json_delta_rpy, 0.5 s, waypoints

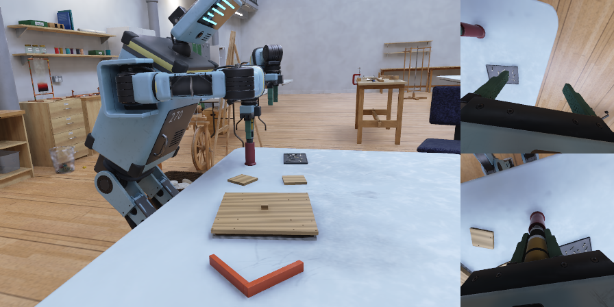R 355 94 120, -1 -1 -100, 1 100 -1, 30. L 405 339 229, 0 1 -100, 1 100 1, 110. Base. Camera 695 -1212 385, -30 92 -24, 95 30 -4

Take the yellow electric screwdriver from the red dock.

{"right": {"position": {"x": 1.3, "y": -3.2, "z": 73.6}, "rotation": {"roll": 0.3, "pitch": 0.1, "yaw": 0.0}, "grip": 0.00}, "left": {"position": {"x": 52.8, "y": -65.0, "z": -40.5}, "grip": 0.32}, "base": {"forward": 0.0, "left": -0.1, "turn_left": 0.0}}
